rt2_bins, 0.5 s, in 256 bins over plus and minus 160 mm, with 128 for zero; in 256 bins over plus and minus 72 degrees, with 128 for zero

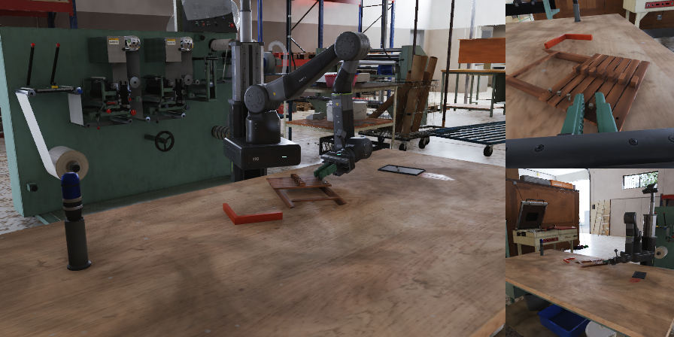R 510 48 41, 39 -88 -26, -91 -41 1, 14. Base. Camera 1902 -624 420, -93 29 -23, 30 95 -1

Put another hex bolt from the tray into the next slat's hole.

0 125 136 138 129 129 128 223 128 128 128
